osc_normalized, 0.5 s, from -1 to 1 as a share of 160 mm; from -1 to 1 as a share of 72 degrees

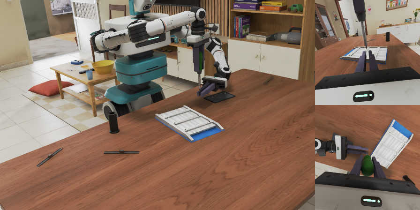R 420 69 226, 0 0 -100, 21 -98 0, 35. L 418 79 87, 21 -97 -11, -98 -21 0, 11. Base. Camera 1553 -1097 722, -73 57 -39, 64 77 -7

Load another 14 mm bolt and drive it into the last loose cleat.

[-0.029, -0.140, -0.034, 0.000, 0.000, 0.000, 1.00, -0.038, 0.173, 0.021, 0.002, -0.006, 0.000, 0.83, 0.000, 0.000, 0.000]
